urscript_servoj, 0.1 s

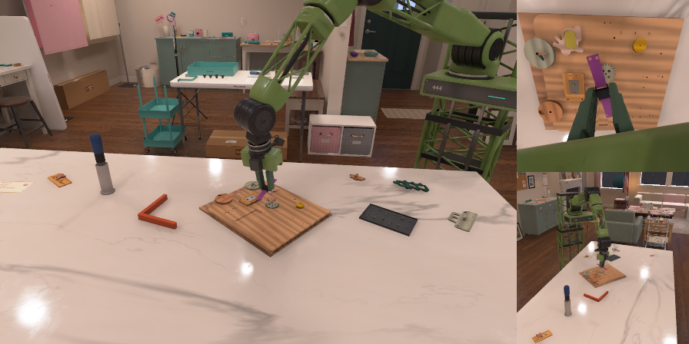R joints 13 69 72 0 50 151, 977 -220 79, -18 4 -98, -27 96 9, 21. Torso joints 816. Base. Camera 1615 403 593, -62 -64 -45, -72 69 0
servoj([0.2344, 1.1976, 1.2575, -0.0026, 0.8680, 2.6320])
rq_move(203)
set_torso([0.816])
set_base([0.000, 0.000, 0.0000])

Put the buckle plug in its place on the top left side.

servoj([0.2219, 1.1958, 1.2659, -0.0093, 0.8476, 2.4041])
rq_move(222)
